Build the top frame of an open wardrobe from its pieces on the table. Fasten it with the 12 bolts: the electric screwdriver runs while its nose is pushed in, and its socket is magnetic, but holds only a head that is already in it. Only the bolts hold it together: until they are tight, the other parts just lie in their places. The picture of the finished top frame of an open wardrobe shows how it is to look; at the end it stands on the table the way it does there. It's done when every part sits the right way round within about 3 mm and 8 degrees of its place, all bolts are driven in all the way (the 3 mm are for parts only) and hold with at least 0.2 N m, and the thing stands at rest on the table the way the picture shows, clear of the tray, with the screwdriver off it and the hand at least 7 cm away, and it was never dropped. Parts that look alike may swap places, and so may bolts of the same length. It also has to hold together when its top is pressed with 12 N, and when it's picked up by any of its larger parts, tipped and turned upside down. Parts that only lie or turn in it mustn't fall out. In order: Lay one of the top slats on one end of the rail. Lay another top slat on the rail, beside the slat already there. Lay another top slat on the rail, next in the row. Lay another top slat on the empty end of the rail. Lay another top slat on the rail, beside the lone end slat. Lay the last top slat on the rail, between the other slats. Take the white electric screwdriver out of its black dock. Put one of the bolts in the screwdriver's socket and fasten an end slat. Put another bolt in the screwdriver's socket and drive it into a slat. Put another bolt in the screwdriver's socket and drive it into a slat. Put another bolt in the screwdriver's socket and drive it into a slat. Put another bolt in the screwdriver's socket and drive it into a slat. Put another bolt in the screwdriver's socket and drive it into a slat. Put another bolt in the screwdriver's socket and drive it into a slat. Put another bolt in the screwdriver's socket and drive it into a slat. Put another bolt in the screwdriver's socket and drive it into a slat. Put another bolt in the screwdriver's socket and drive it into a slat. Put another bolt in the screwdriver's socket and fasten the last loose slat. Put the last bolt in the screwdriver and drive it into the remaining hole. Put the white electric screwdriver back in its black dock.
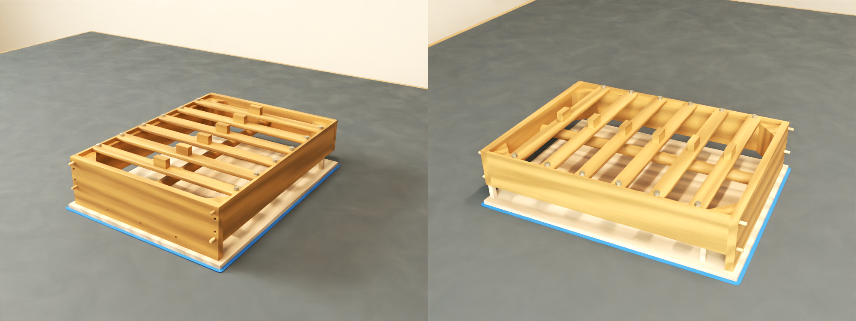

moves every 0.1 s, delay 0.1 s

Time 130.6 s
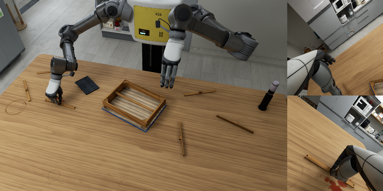C547 R372760482500600499462499408000t517541634i518558636m507548568r489546560e375714594 L523661429500600500526500596104t509510633i525388635m507387635r489387631e609652465

R502487501t503529487
R504480501500498500500t503529487
R507478501500489500500t503529487
R510479501500480500500t503529487
R512480501499474500500t503529487
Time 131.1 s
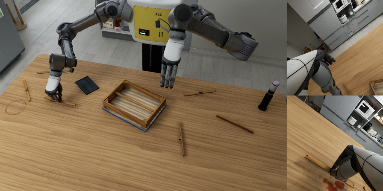C547 R374753482500600499471499404000t517541634i518558636m507548568r489547560e372710595 L523661429500600500526500596104t509510633i525388635m507387635r489387631e609652465

R514480502499471500500t503529487
R514480502499470499500t503529487
R515480502499470499500t502529487
R516481502499469499500t502529488
R516481502500469499500t502529488
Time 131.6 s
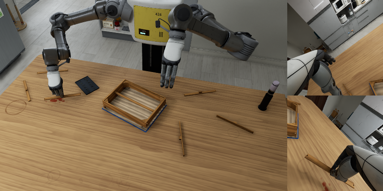C547 R381744482500600498521498402000t517541634i518558636m507548568r489547560e366693595 L523661429500600500526500596104t509510633i525388635m507387635r489387631e609652465

R516482502500469499500t502529487
R517484502500470499500t502529487
R518486502499470499500t502529487
R519487503500469499500t502529487
R521489503500469499500t502529487
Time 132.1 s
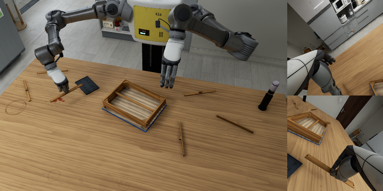C547 R389737483501600498568498427000t517541634i518558636m507548568r489547560e363685589 L523661429500600500526500596104t509510633i525388635m507387635r489387631e609652465

R522492502500469499500t502529487
R523494502500469499500t502529487
R524495502501470499500t502529487
R525497502501470499500t502529487
R525499502501469499500t502529487
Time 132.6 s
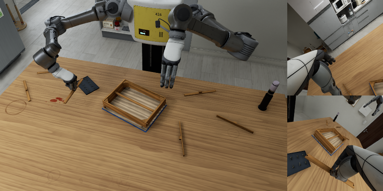C547 R400734484503600498596497472000t517541634i518558636m507548568r489547560e365688577 L523661429500600500526500596104t509510633i525388635m507387635r489387631e609652465

R525499502500469499500t502529487
R526499503500470499500t502529487i506469484
R526500503500470500500t502529487
R525500503501469500500t502529487
R525500502501469500500t502529487e513503462
